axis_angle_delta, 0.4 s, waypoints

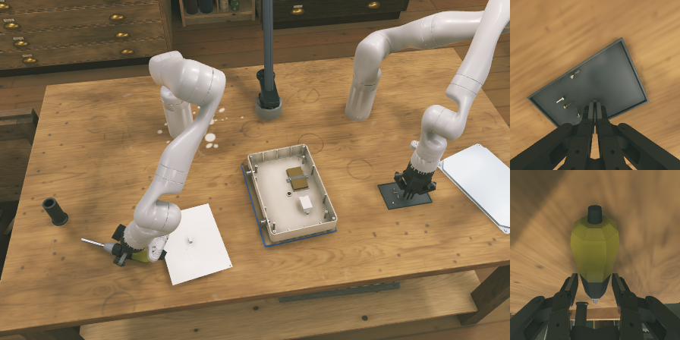R 533 -510 29, -22 -47 -85, 91 -42 -1, 51. L 462 374 29, 3 -2 -100, 47 88 0, 2. Camera 1148 -214 1131, -61 8 -79, 14 99 0

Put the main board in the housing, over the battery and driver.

right position: -0.1 2.7 4.5; rotation: 0.50 -0.22 0.84 6.7; gripper: 4.2
left position: 0.0 0.0 0.0; rotation: 0.63 -0.75 0.20 0.1; gripper: 0.0
